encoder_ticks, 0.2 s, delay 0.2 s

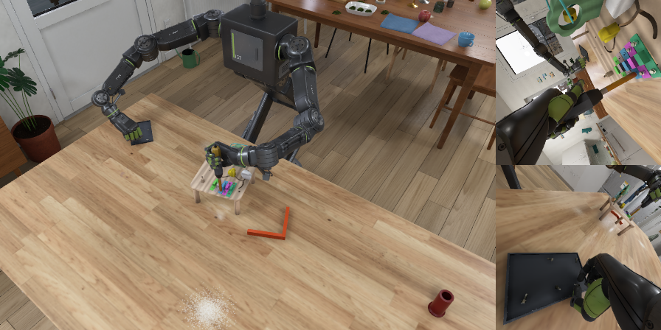R joints 82 33 -114 38 -33 77 70, 553 -289 767, 0 0 -100, -18 98 0, 1, tips 18 35 106, 18 59 108, 7 44 74, -10 40 66, -22 39 59. L joints 60 38 -30 58 114 -75 -150, 660 243 993, 83 -47 -30, 51 85 8, 0, tips 65 -96 79, 21 -31 74, 5 -28 61, -11 -28 56, -27 -35 65. Torso joints 358. Base. Camera 1253 895 1890, -55 -43 -71, -60 80 -2
2980,2427,751,2476,1669,2924,2844,1,18,35,106,18,59,108,7,44,74,-10,40,66,-22,39,59,2730,2482,1705,2703,3349,1196,341,0,65,-96,79,21,-31,74,5,-28,61,-11,-28,56,-27,-35,65,358,0,0,2048

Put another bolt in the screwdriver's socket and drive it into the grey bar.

2962,2419,756,2457,1672,2921,2835,1,18,35,106,18,58,107,7,44,74,-10,40,66,-21,39,59,2727,2480,1706,2699,3349,1197,335,0,64,-96,80,21,-31,70,5,-30,60,-11,-29,53,-27,-36,63,358,0,0,2048
